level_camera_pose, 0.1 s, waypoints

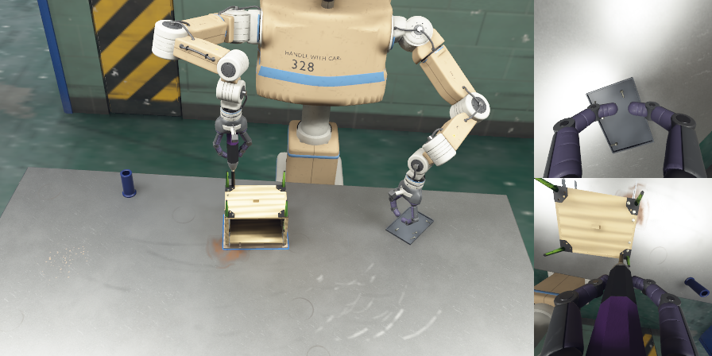R -75 1136 1388, -1 100 5, -99 0 -14, 26, tips 0 -25 145, 0 17 146. L 471 1364 1350, -12 99 -7, -50 0 86, 13, tips 0 15 130, 0 -15 131. Base. Camera 1416, 2 66 75, 100 -3 0
R481784597499600505401500486026t500500500i500500500 L618841587488599493450500586013t500500500i500500500 B500500500

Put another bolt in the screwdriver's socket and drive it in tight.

R481784597498600504401499486011t500526489i500463479 L618841587487599493450500587012 B500501500
